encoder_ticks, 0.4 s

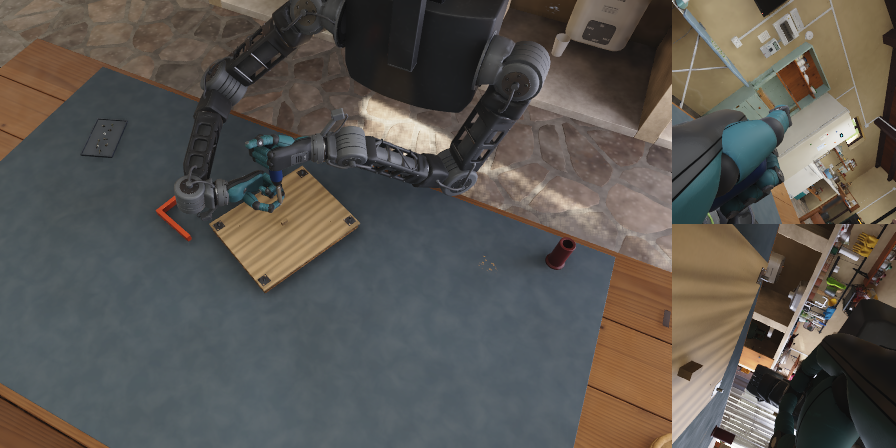R joints 26 45 -35 88 -49 105 4, 397 -166 127, -1 98 -21, -100 0 3, 0, tips 18 39 107, 20 51 108, 7 44 67, -10 41 60. L joints 7 -9 -46 118 19 -37 74, 389 -233 332, -9 -100 4, -100 9 -5, 0, tips 54 -100 78, 22 -39 75, 5 -39 76, -11 -36 74. Torso joints 304. Base. Camera 1002 276 1172, -49 -24 -84, -44 90 0
2344,2560,1646,3047,1488,3241,2098,0,18,39,107,20,51,108,7,44,67,-10,41,60,2128,1950,1525,3395,2265,1622,2887,0,54,-100,78,22,-39,75,5,-39,76,-11,-36,74,304,0,0,2048

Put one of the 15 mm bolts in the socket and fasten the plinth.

2344,2561,1646,3046,1488,3241,2098,0,18,40,106,19,49,106,7,44,68,-10,41,60,2157,1962,1514,3399,2244,1614,2936,0,54,-100,78,22,-40,71,5,-41,71,-11,-37,71,305,0,0,2048
